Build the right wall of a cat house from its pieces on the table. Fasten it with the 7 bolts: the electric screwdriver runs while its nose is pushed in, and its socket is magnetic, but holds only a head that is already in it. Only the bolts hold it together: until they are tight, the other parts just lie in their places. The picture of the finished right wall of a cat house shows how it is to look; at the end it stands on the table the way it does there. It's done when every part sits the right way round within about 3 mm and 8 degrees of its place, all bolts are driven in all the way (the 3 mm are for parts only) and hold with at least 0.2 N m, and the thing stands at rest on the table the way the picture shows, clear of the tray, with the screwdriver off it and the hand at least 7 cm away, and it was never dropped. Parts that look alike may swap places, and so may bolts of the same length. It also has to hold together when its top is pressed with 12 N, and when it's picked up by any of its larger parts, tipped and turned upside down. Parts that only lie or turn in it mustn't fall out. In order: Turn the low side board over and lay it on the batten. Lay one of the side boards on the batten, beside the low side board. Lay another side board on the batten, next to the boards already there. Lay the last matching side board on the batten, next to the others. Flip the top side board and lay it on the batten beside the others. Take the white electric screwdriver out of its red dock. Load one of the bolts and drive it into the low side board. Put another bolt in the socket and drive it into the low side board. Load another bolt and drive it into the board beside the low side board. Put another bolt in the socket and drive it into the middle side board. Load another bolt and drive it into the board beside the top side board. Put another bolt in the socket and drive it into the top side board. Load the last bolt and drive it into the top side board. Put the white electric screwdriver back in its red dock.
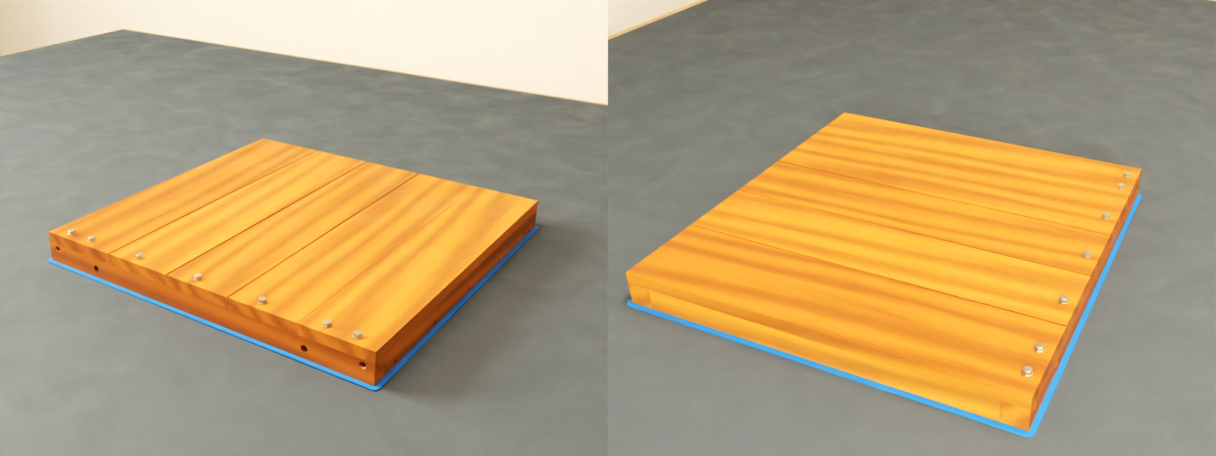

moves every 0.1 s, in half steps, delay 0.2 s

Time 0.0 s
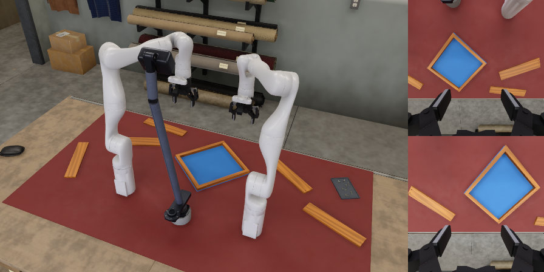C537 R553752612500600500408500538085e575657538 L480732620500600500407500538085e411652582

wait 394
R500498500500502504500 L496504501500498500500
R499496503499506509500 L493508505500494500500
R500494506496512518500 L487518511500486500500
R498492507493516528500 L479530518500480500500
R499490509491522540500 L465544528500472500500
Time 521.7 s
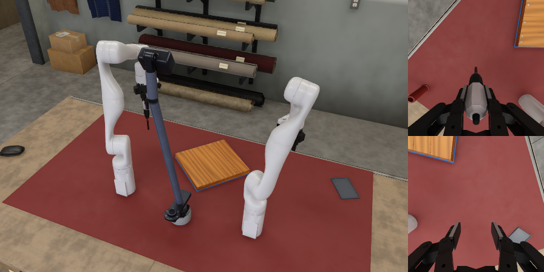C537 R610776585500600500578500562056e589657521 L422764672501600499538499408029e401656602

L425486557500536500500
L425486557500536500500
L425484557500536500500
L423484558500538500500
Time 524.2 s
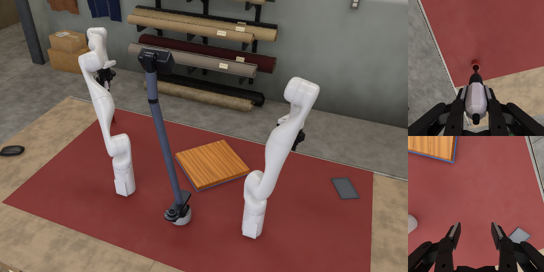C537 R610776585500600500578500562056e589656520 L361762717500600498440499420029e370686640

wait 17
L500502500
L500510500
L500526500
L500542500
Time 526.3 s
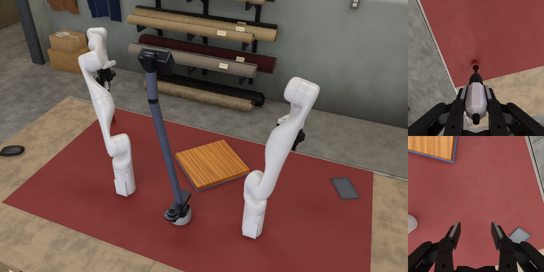C537 R610776585500600500578500562056e589656520 L361763717500600498439499421029e370686640

L499554498
L497558499
L497558499
L498556501
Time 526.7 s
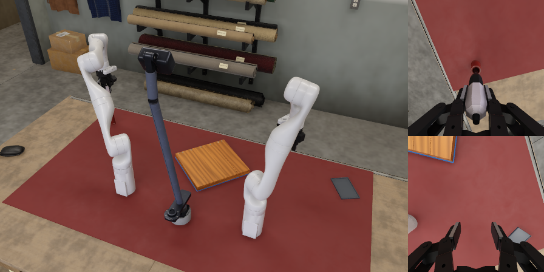C537 R610776585500600500578500562056e589656520 L361772717500600498439499421029e369687640

L501548502
L500534500
L500522500
L500514500
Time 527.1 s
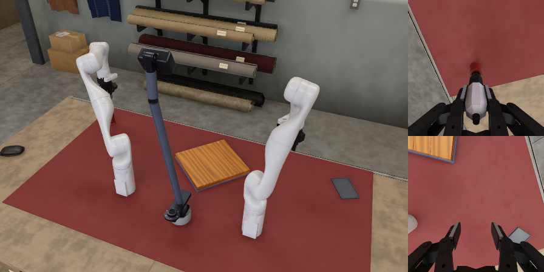C537 R610776585500600500578500562056e589656520 L360784717500600498439499421029e367689641

L500510500
L500506500
L499504498499500498500
hold
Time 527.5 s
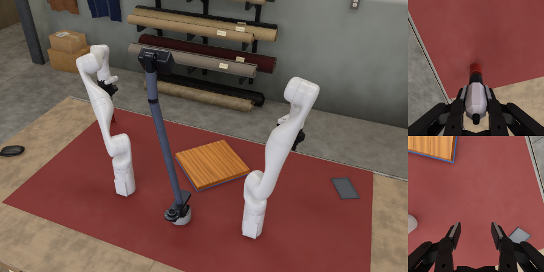C537 R610776585500600500578500562056e589656520 L360787717500600499439499421029e367690642

hold
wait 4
L500504500498500501527
hold
hold
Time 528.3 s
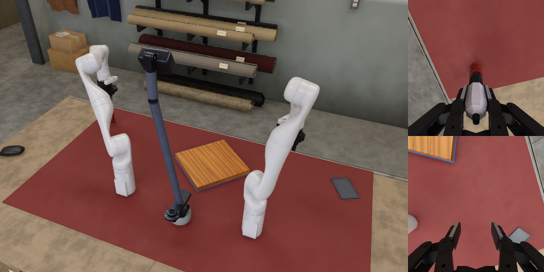C537 R610776585500600500578500562056e589656520 L360787717501600499439500421029e366690641

L500500500
hold
hold
L500496500
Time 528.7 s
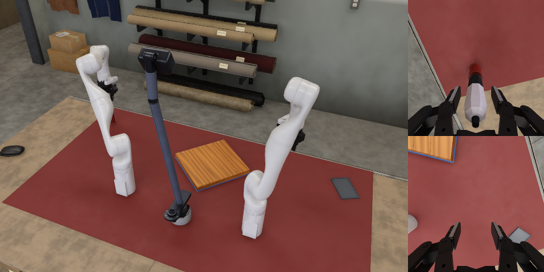C537 R610776585500600500578500562056e589656520 L360788717500600498439499421056e366690642

L501490502
L499480503
L499468503
L500454500
L502440499
